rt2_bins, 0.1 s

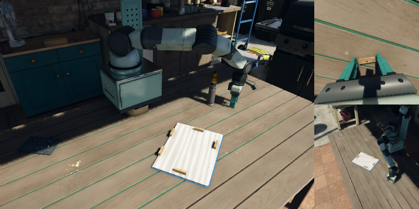R 302 484 15, 0 0 -100, 45 -89 0, 57. Camera 930 -479 697, -69 47 -55, 56 83 1

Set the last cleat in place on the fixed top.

0 127 128 127 128 128 128 209
